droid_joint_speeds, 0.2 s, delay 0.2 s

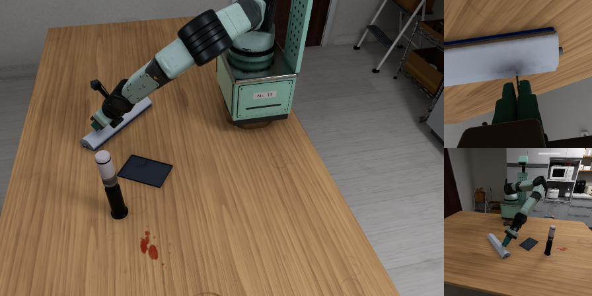R joints -59 74 -49 106 -107 -5 11, 535 48 73, 51 -43 -74, 64 77 0, 6. Camera 345 1025 859, -17 -70 -70, -98 22 2

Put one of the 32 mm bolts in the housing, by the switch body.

[0.01, 0.02, 0.02, -0.02, 0.01, 0.01, 0.00, 1.00]
